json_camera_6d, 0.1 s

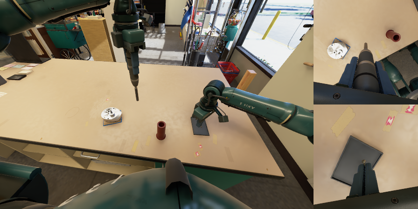R 213 98 557, 0 73 69, -80 41 -44, 2. L -85 -129 395, -1 73 69, 60 55 -58, 32. Base. Camera 500, 0 -72 -69
{"right": {"position": [0.213, 0.098, 0.557], "rotation": [0.601, 0.547, -0.582, -0.799, 0.412, -0.438], "gripper": 0.002}, "left": {"position": [-0.085, -0.129, 0.395], "rotation": [0.797, -0.408, 0.445, 0.604, 0.552, -0.575], "gripper": 0.032}, "base": [0.000, 0.000, 0.000]}

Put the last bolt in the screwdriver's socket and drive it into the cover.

{"right": {"position": [0.213, 0.095, 0.553], "rotation": [0.601, 0.547, -0.583, -0.799, 0.412, -0.438], "gripper": 0.003}, "left": {"position": [-0.084, -0.129, 0.395], "rotation": [0.797, -0.408, 0.445, 0.603, 0.551, -0.576], "gripper": 0.000}, "base": [0.000, 0.000, 0.000]}
